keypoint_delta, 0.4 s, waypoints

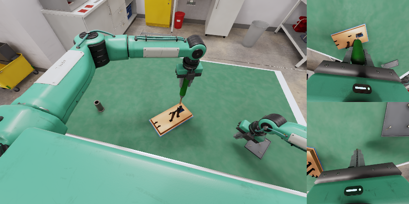R 464 692 248, -15 98 9, 74 17 -64, 2. L 163 487 452, 2 100 1, 100 -2 9, 33. Base. Camera 772, 0 82 57, 100 0 0

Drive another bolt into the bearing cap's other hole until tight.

R445488504474491504474494526 L445477518530486461551500471
